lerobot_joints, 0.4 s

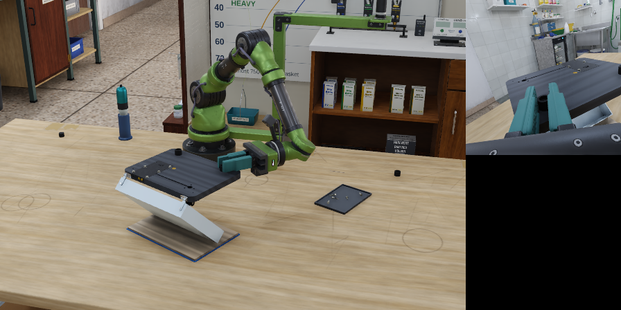R joints -49 45 1 98 -123 117 -76, 436 177 186, 66 -75 0, -75 -66 0, 17. Camera 1824 575 840, -88 -24 -40, -26 97 -1
{"j1.pos": -48.8, "j2.pos": 45.0, "j3.pos": 0.8, "j4.pos": 97.8, "j5.pos": -123.3, "j6.pos": 117.1, "j7.pos": -76.2, "grip.pos": 19}

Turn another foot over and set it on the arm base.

{"j1.pos": -48.8, "j2.pos": 45.2, "j3.pos": 0.8, "j4.pos": 97.7, "j5.pos": -123.3, "j6.pos": 117.1, "j7.pos": -76.0, "grip.pos": 35}
